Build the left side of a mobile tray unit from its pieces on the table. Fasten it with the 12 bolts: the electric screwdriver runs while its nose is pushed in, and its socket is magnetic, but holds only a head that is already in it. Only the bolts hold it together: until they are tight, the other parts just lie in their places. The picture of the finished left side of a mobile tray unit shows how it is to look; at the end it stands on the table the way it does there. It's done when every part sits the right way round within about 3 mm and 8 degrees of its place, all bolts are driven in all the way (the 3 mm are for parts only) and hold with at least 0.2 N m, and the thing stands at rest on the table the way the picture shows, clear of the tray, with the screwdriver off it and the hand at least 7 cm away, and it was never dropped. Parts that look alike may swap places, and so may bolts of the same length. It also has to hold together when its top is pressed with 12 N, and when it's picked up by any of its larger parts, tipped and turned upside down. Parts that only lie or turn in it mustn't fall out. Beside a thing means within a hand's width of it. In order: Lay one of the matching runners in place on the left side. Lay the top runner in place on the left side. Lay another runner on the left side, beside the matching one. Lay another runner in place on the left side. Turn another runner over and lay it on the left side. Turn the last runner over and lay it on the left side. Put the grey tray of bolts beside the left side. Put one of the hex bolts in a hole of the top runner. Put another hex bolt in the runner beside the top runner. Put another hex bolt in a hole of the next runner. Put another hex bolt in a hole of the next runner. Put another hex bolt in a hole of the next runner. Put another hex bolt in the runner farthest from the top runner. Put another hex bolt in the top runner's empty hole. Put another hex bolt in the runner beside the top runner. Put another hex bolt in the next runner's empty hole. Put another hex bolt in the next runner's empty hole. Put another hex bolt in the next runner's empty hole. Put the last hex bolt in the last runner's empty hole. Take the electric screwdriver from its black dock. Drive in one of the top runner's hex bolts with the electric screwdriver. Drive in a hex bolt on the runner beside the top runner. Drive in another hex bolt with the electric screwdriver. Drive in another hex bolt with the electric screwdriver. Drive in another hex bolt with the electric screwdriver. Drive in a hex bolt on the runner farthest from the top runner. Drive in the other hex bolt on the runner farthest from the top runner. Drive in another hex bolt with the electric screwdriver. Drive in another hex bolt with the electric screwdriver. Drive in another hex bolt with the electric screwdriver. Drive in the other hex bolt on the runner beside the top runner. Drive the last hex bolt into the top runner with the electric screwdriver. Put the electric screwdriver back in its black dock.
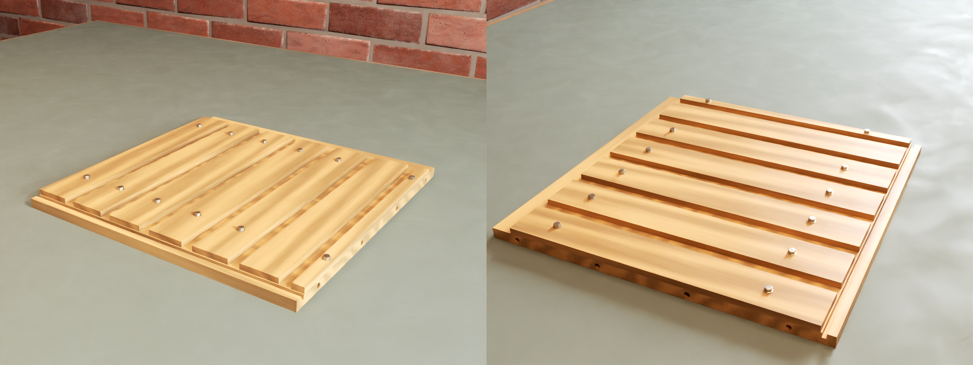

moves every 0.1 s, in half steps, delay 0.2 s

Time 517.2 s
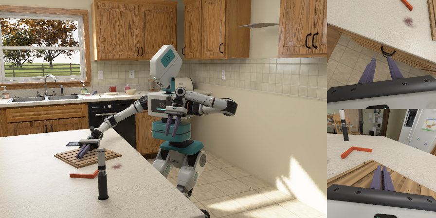C510 R370641669478528407403500523006e395616807 L506609664474591467422500562039e595570674

R500498500
R500490502
R499480506502500500500
R492474519508498499500
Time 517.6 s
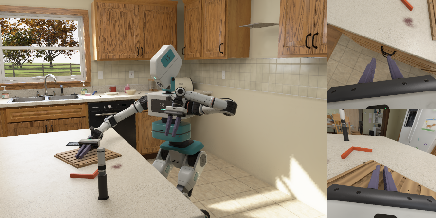C510 R370640669478528407403500523014e395616807 L506609664474591467422500562039e595570674

R484474538516498498500
R473484564526498497500
R463498583534498494500
R459506593539496493500
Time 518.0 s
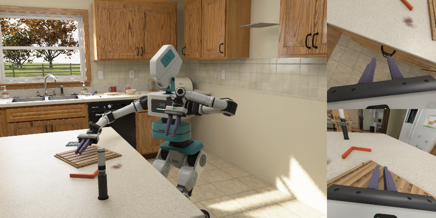C510 R366635678479539410402499522014e390603813 L506609664474591467422500562039e595570674

R463510597541496493503
R463508599539496493500
R463508599539496493497
R461506599539496493500
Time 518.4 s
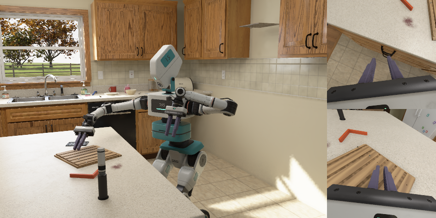C510 R358637699484564425402498520014e387591823 L506609664474591467422500562039e595570674

R461506601541496493500
R460506601541496493500
R458508602541496493500
R460506603541496493500e499474488
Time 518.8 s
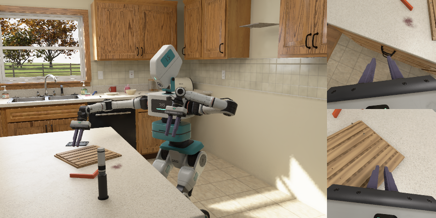C510 R349638722490584447401498516011e387586826 L506609664474591467421500562039e595570674

R460504603539498493500 Le500498500
R460504603539498493500e498480480
R460504605542496495500 Le498506500
R460498603542496495500e498480468
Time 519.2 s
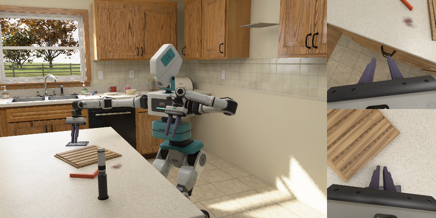C510 R341639745496596474401499513011e386581823 L506609665474591467422500562039e595569675

R461504599542498495500 Le498506500
R467506580534498496500e500484466
R475516563526498497500 Le498506498
R484514536516498500500
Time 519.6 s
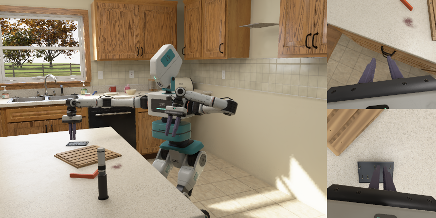C510 R333640765501600501400501510011e386579817 L506609664474591467421500562039e595569675

R494518517
R496508504
R498504502
hold
